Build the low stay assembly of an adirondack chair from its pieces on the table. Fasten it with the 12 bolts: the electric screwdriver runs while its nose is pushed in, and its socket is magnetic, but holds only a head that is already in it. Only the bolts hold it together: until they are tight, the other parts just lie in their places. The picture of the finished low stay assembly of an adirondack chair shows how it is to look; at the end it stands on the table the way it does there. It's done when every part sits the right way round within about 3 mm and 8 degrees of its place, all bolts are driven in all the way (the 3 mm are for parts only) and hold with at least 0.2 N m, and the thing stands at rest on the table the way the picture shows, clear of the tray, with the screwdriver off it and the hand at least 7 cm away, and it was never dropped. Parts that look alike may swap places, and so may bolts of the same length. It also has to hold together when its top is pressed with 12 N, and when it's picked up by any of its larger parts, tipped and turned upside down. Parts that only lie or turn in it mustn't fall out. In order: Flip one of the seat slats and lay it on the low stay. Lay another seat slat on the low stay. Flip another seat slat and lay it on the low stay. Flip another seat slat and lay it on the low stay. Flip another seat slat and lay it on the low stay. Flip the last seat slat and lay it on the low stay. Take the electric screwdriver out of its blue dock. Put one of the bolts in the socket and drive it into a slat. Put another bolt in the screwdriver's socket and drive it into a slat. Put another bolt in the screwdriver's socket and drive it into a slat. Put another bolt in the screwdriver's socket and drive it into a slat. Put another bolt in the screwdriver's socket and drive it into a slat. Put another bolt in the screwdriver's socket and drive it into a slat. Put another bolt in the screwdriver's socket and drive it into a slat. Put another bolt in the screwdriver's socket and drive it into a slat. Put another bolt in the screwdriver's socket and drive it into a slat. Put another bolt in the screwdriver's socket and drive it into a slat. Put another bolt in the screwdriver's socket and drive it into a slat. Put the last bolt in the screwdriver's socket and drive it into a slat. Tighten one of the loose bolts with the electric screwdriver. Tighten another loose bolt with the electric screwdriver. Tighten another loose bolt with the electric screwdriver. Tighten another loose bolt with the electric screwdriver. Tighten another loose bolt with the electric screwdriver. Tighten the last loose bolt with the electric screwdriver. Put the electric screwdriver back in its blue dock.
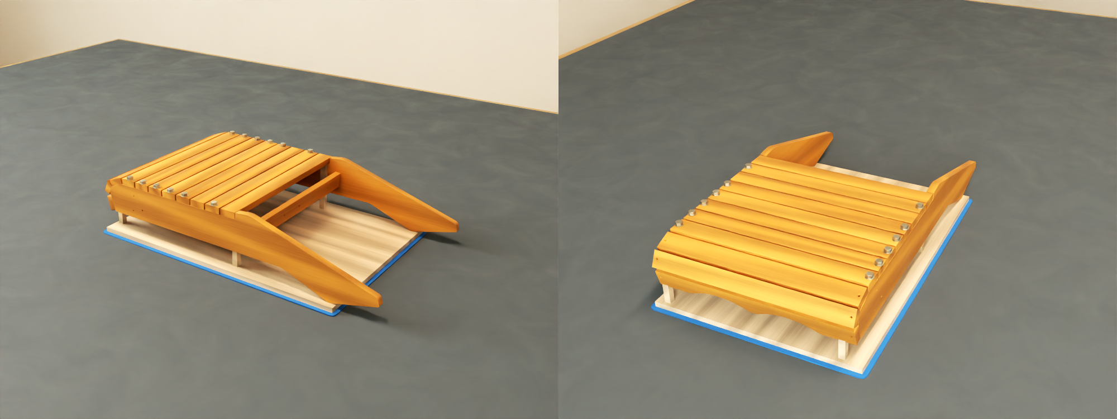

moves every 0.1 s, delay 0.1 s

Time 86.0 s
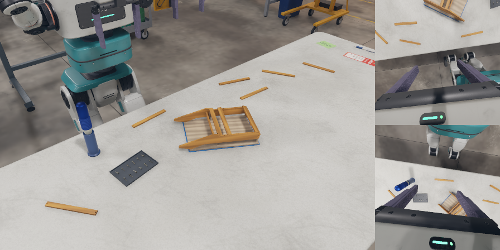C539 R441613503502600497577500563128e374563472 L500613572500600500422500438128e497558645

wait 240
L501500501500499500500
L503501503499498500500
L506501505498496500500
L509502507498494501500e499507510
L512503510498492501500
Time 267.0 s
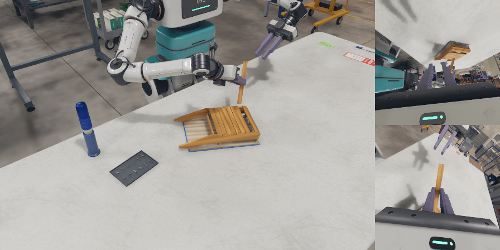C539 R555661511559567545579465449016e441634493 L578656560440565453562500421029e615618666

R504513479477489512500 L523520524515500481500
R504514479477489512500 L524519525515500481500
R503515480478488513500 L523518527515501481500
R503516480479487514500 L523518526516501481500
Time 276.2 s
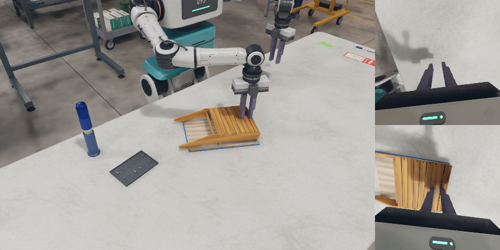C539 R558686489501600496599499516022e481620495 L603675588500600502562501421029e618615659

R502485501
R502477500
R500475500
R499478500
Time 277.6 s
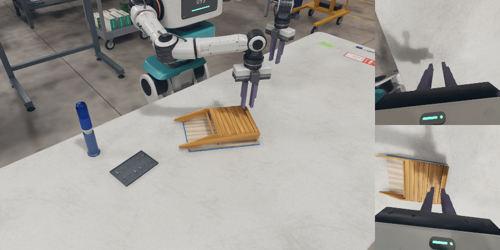C539 R556673489501600496599500515022e479613496 L602675587500600502560502420029e618615658

R477499491500504500500 L492498482499505499500 B454502457
R477499492500504500500 L491499482500504499500 B446503449
R480499493500504500500 L492500484500504500500 B441503443
R484500496500504500500 L494500488500503500500 B438503441
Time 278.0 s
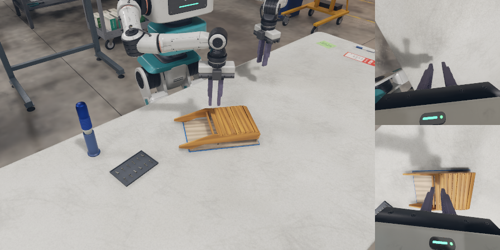C539 R520673494500600496600500496022e446614511 L583675581500600502545501410029e612617648

R490500498 L495500494499502500500 B439503442
R498500500 L499500499 B444503447
R505500501 L503500503500499500500 B451503453
R512501501500498501500 L507501506500498500500 B461502462
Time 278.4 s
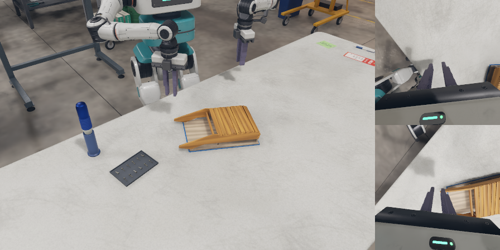C539 R476673515500600496596499473022e404614549 L557675586501600501523501403029e598618645

R517501500500496501500 L510501510500497500500 B473501473
R522500500500496500500 L513501513500496500500 B486500486
R524501500500496500500 L513501514500495501500 B496500493
R519501500500496500500 L510501510 B501500488
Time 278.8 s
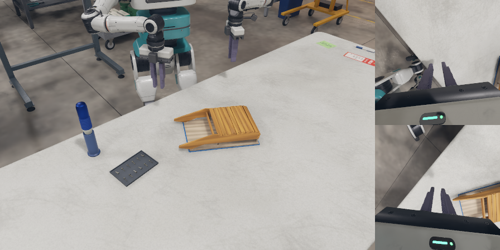C539 R470672525499600496596499471022e404614560 L553675594501600501522500402029e598616653

R504500500500499500500 L502500501 B502500475
R486500499500503500500 L492499492501502499500 B501500462
R476500499500505500500 L486499486501504499500 B501499451
R475500501500505499500 L486500485500505500500 B501499441
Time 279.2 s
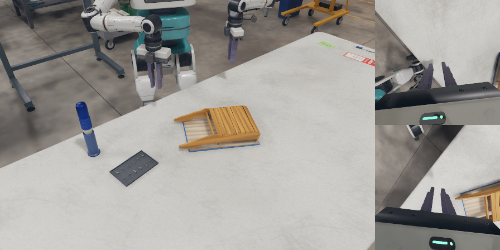C539 R458673523498600496593500463022e390614566 L546675585501600501513501401029e594617634

R478500502500504499500 L487500487500505500500 B501500433
R482500503501504500500 L488500490500504500500 B501500428
R487500504 L490500493499503500500 B502500426
R491500503500502500500 L493500496499502500500 B502500426
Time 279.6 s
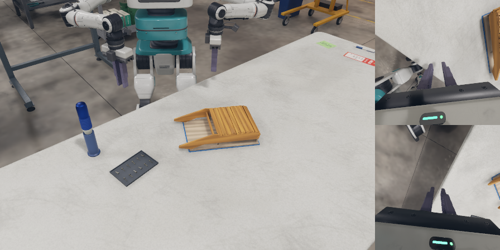C539 R424673528498600496581499442022e369614581 L525675566501600501489501401029e584618608

R496500502500501500500 B502500428
R501500500 L502500501 B502500433
R506500497501498501500 L506500502500499500500 B501500440
R511500494500497501500 L509500503500497500500 B501500449
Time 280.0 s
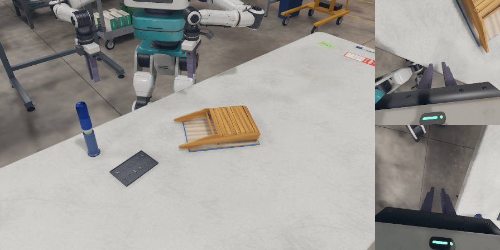C539 R393673539498600497565499424022e352614603 L500675553501600500465501406029e568619581

R514500492500497500500 L513500505500496500500 B501500460
R518500489500496500500 L517500505500496500500 B501500473
R521500486500495500500 L520500505500495500500 B501500486
R522499486500495500500 L521500505500495500500 B503500493
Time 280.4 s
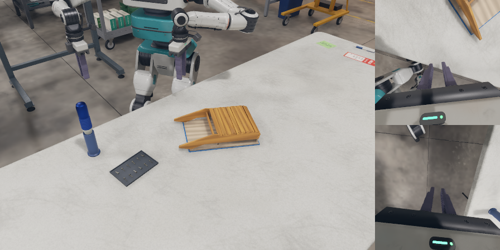C539 R383673545497600498559500420022e350614613 L492675550502600501458501409029e561618571

R516499490500496501500 L516500504500496500500 B512500490
R504500497 L504500501500499500500 B525499480
R491502503500502500500 L492501497501502500500 B538499468
R485503508500504499500 L485501495501504500500 B548498459
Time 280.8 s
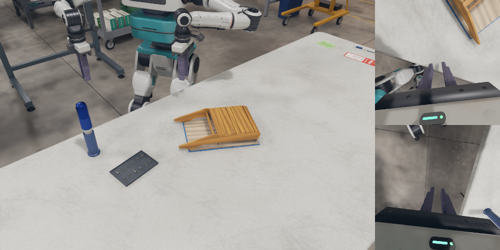C539 R381672538496600497560500420022e347613607 L489675543501600500458500409029e556617558

R485501510500504499500 L485501496500504500500 B555498453
R488500509500503499500 L487500497500503499500 B560497450
R492500507500503500500 L491500498500502499500 B562497448
R495501504 L494500499 B560497448
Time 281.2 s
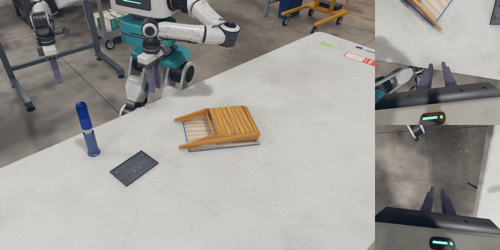C539 R353672534497600498545499410022e331614607 L460675520501600500443501418029e532618529

B556498452
R502499499500499500500 L503499500 B550498458
R506499495500498500500 L507500500500499501500 B541498465
R508499491500497500500 L511500501500497501500 B529499474
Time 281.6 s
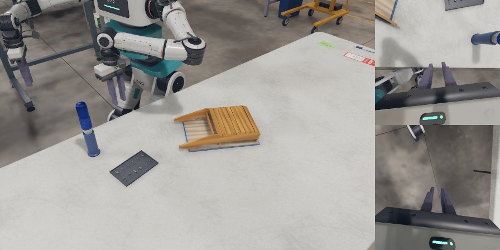C539 R321673528496600498529499404022e310614604 L425675497502600500430501429029e495618492

R510499488500496500500 L514499501499496500500 B516500486
R513498484500496500500 L518499499499496500500
R513499484500496501500 L518500499500496501500
R510499489500497501500 L513500500500497501500
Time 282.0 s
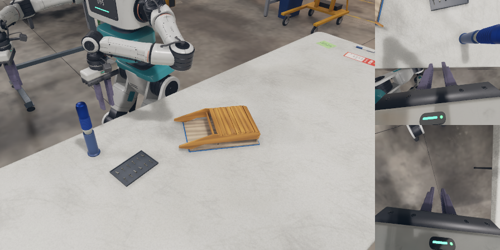C539 R319673522497600499531500405022e312613597 L423675493501600500431501427029e497616489

R504500494 L506500500
R500501498
hold
hold
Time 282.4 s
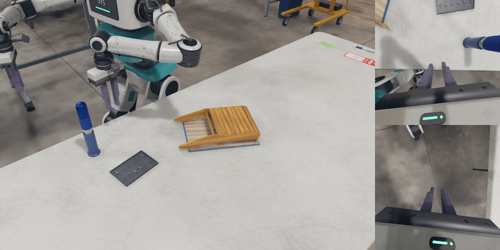C539 R321673520496600499533500405022e313613595 L426675493501600500433500426029e499616490

hold
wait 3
L500497499500500500505
L498487497
L496476495500500500506
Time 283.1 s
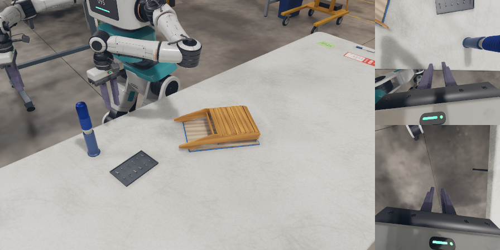C539 R321673520496600499533500405022e313613595 L426674492501600500433500426029e498615490

L497465493
L497458491500500500504
L497456490e489482494
L496456490500500499504e489474495
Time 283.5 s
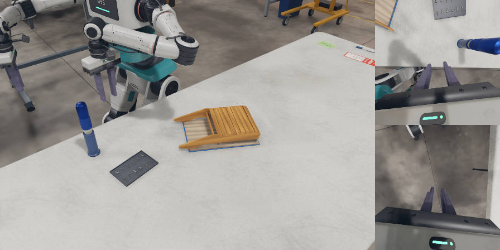C539 R321673520496600499533500405022e313613595 L424658489500600500433500426039e494610488

L496456490e490469496
Re500500500 L496457490500500500504e492467498
L497458490e493467500
L495458488500500500510e491468502
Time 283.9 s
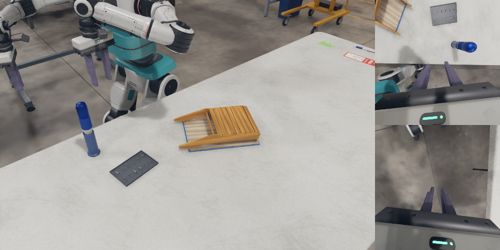C539 R321673520496600499533500405022e313613595 L423639485501600500433501426047e490596487

L491465482e487470502
L488478475500500500512e485475502
L485493468e485478502
L484506465499500500503e485483501
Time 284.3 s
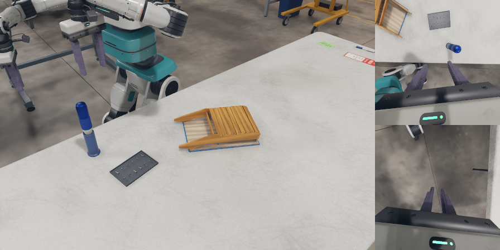C539 R321673520496600499533500405022e313614595 L419626477501600501433501426069e486586487

L485516467499499500500
L487523471
L490526477499500500500
L493522482
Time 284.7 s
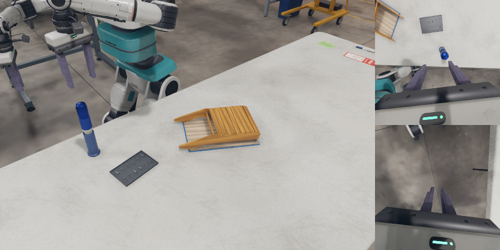C539 R321673520496600499533500405022e313613595 L412633462502600501434502425072e478584486

L495516488
L497510492
L498505495
hold
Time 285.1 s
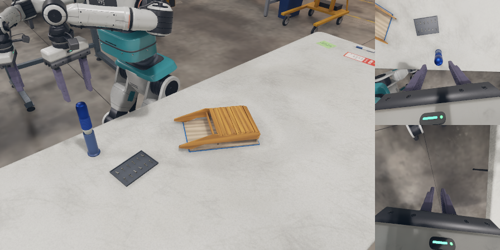C539 R321673520496600499533500405022e313613595 L410639457502600500434501425072e476586485

hold
hold
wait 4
L500503500
L500513499
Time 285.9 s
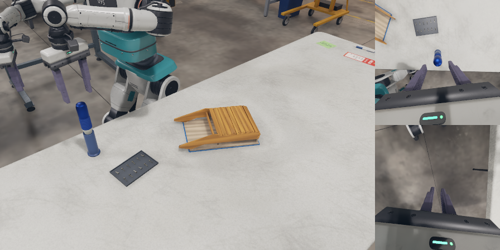C539 R321673520496600499533500405022e313613595 L410639457502600500433501425072e476586485

L500524498
L500529499
L500531500
L500531500e503508499
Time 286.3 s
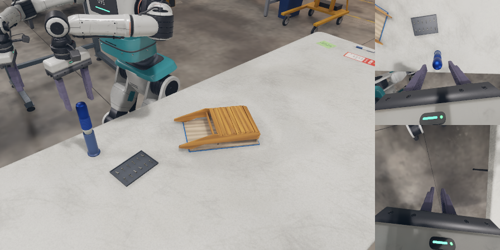C539 R321673520496600499533500405022e313613595 L410649456502600500433501425072e477591484

L500530499500500500495
L499526499
L500523500
L501520501
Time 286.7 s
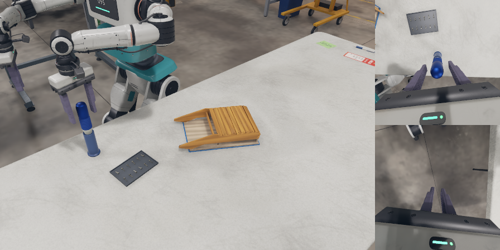C539 R321673520496600499533500405022e313614595 L410662456502600500433501425067e478595484

L501518501500500500495
L500514500
L499509500500500500495
L500504500
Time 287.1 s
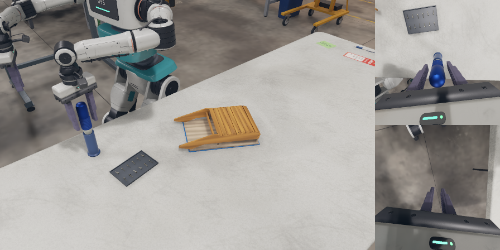C539 R321673520496600499533500405022e313614595 L410669456502600500433501425057e478597484

L500501500500500500495
L500500500
hold
hold
hold
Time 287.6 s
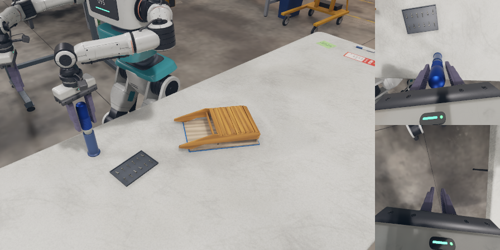C539 R321673520496600499533500405022e313614595 L410670456502600500433502425052e478597484

hold
L500500500500500500460
L500500500500500500460
L500500500500500500460
hold
L500500500500500500460
L500500500500500500490
L500500500500500500490
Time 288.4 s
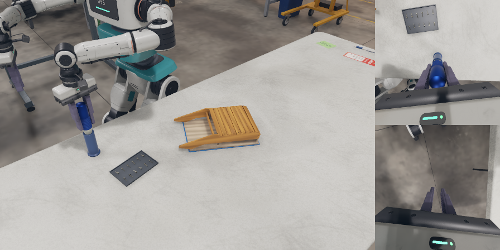C539 R321673520496600499533500405022e313614595 L410670456502600500433502425037e478597484

L500500500500500500490
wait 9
L501492500
L502480500
L502468500
L500464500
L498460500
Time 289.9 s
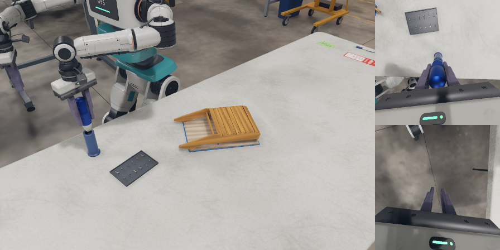C539 R321673520496600499533500405022e313614595 L411660456502600500433501425037e478594484

L497456501
L498457501
L500463501e496483503
L501473500
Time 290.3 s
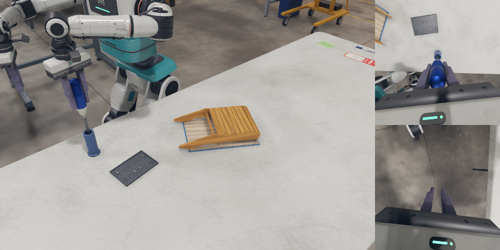C539 R321673520496600499533500405022e313613595 L410643457502600500433502425037e476587485

L500481499
L499490500
L500495500
hold
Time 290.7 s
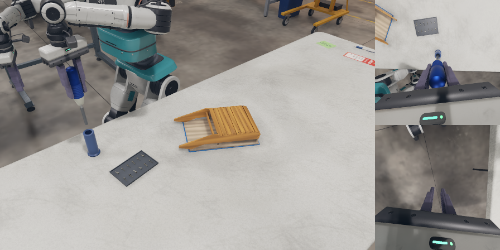C539 R321673520496600499533500405022e313613595 L410636456502600500433502425037e475585486

hold
hold
hold
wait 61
R501500499 B503500504
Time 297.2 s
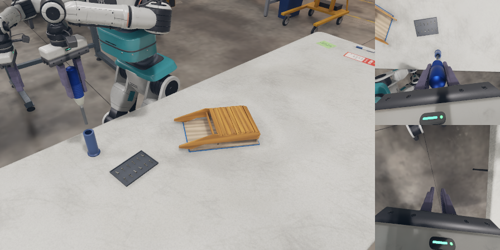C539 R321673520496600499533500405022e313613595 L410636456502600500433502425037e475585486

R504500495500499500500 L507499499500499500500 B512500516
R511500487500496500500 L519499497500496500500 B525501534
R518501478500494500500 L530500496501494501500 B537502550
R521501477501494500500 L533501497501494501500 B544502559
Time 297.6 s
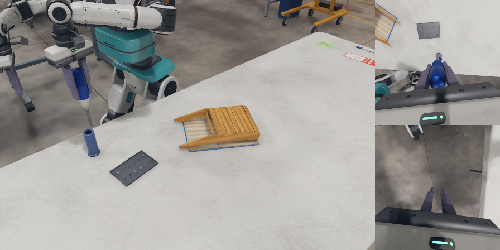C539 R326673503497600498543499410022e313613572 L422636450502600500442501419037e487586484

R517500484500495501500 L527500501501495500500 B545502560
R509499493 L513498503500497499500 B541502554
R498499501499500500500 L498497501500500499500 B531502543
R488500508500503500500 L484498498500503499500 B518501526
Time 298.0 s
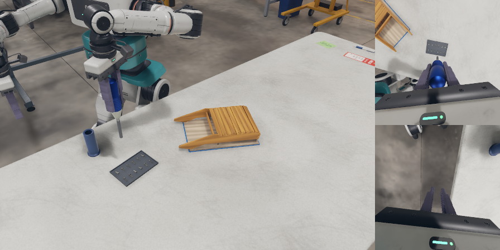C539 R341673469497600498561500421022e315612541 L446636438501600501461501408037e500587484

R479499515500506500500 L473498496500506500500 B506500510
R476499517499506499500 L469497496499506500500 B501500507
R485500511 L480497498 B502500515
R502500500500500500500 L501499500 B505500526
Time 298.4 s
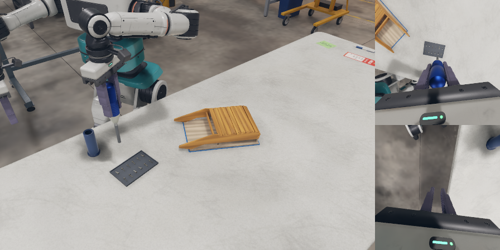C539 R337673466497600497560499420022e308613535 L442636433502600501460502408037e496585480

R514500492501497501500 L517500502500498501500 B508500536
R517499491500496501500 L522499504500496501500 B510500545
R516500492500496500500 L521498506500496500500 B512501553
R516500492500497500500 L519498507500496499500 B513501560
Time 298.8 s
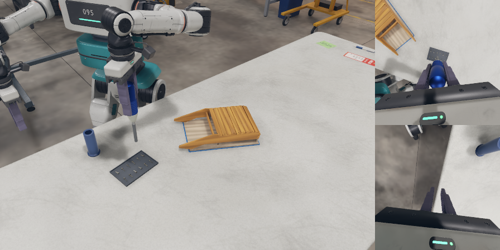C539 R356673452497600497572500431022e320612514 L465636436501600501475501403037e514587492

R516500493500497500500 L518499507501496500500 B514501566
R514499496499497500500 L515499507501497500500 B515501571
R512499497499497500500 L511498507500498500500 B516501575
R510500498 L509498507500498500500 B516501578
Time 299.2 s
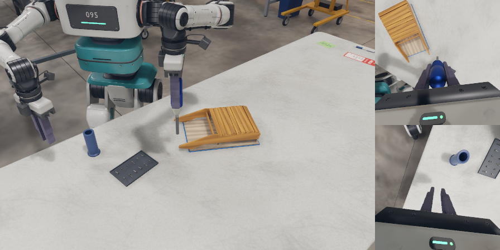C539 R390673435498600497587500451022e342611489 L499636448501600501500501400037e533588514

R508500499500498500500 L507499506500498500500 B516501579
R505499500 L504499504 B517501579
L501498502 B517501579
L500498500 B516501577
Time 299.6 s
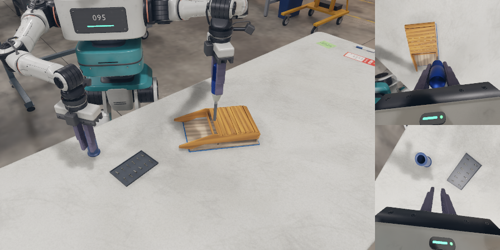C539 R428673427499600497597500476022e368611467 L529636468501600501526501404037e545589540

R497500500 L498498498 B515501573
R494500499499501500500 L496498495500501500500 B514501568
R491500498500502500500 L494498492500502500500 B513501562
R490500497500502499500 L493499490500502499500e496494491 B512501556
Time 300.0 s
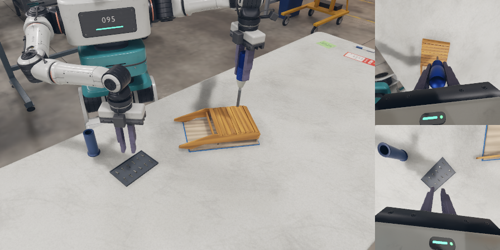C539 R458673427499600496600500497022e389611453 L549636488500600502546501411037e549588560

R488500496500503499500 L493499488500503499500 B510500548
R486499495500503500500 L493498485500503500500 B508500540
R484499494500503500500 L491498483500503500500 B507500531
R483500494500504500500 L491499482500504500500 B505500522
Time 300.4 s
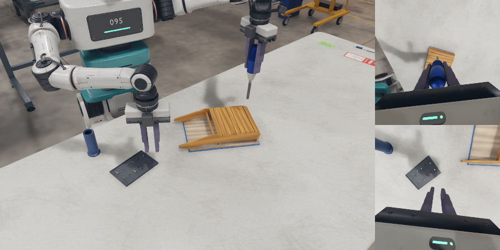C539 R472673428500600496600500506022e398612447 L557636498500600502554501416037e549587568

R481500492500504500500 L491499480500504500500 B503500512
R480500492500504500500 L490498480500504500500
R482500493500504500500 L491498482500504499500
R487500496500503500500 L494498487500503499500
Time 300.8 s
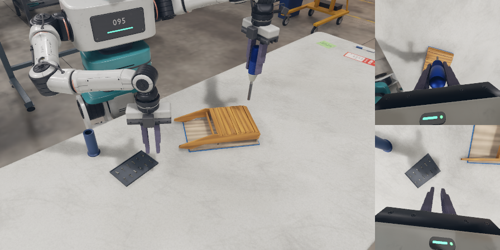C539 R469673426500600496600500504022e394613441 L556636493500600502552502415037e548585562

R494500498 L497498493
R497500499 L498499497
R499500500
hold
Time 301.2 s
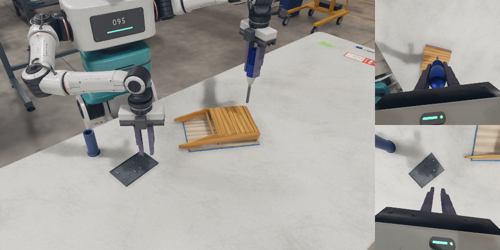C539 R467673425500600496600500502022e392613440 L555636490501600502550501414037e547585560

hold
hold
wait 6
R499501500500499500503 L497499500500502501500
R497505500499494499500 L489499498498510503500
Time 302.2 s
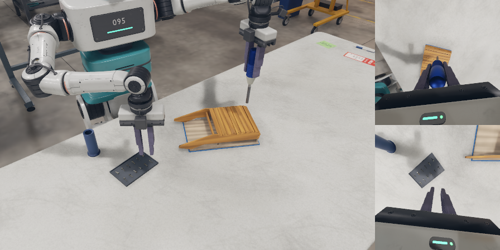C539 R467673425500600496600500502022e392613440 L555636490501600502550501413037e547585560

R494511500498488498496 L480501496496519505500
R491515499498482497497 L472502496493526507500
R489517498497478497500 L467504496491531508500
R488518499496477497500 L464505496490533508500
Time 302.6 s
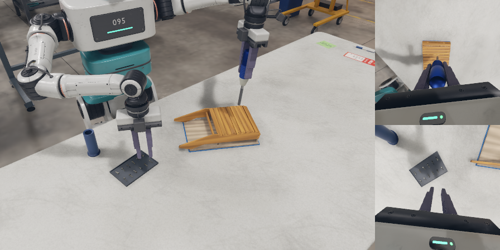C539 R464678424505600493597497523025e385616439 L545637488492600495520497402037e549588564

R488519500496476497497 L463504494489533507500
R488519499496476497500 L463503494488532506500
R488518499495477497497 L463503495486532506500e503509509
R489517500495479498497 L464501495485532505500
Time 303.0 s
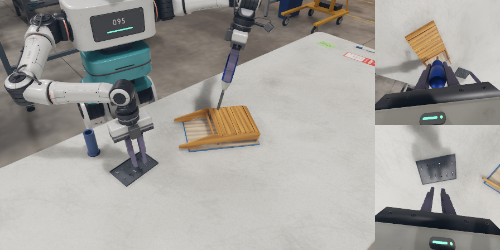C539 R459686424512599490582496557019e375620439 L530640485477596485472479406037e550593568

R490516500496482498497 L465499495483531504500
R492513500497486499497 L464499494482530503500
R494510500497489499497 L463500495481530503500
R496506500498492499497 L465502496481529502500
